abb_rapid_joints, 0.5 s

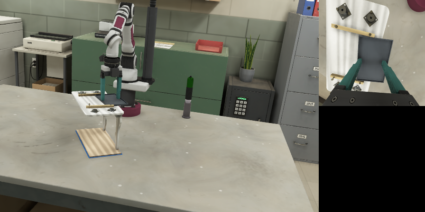R joints -5 22 97 -19 72 -58, 396 36 207, 0 1 -100, -67 74 1, 61. Camera 1778 473 669, -94 -15 -32, -19 98 9
MoveAbsJ [-4.9,21.6,97.0,-19.3,72.4,-57.5], vmax, fine, tool0;
g_MoveTo 60.6;

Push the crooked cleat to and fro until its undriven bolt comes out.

MoveAbsJ [-5.1,20.3,95.1,-20.7,76.0,-75.6], vmax, fine, tool0;
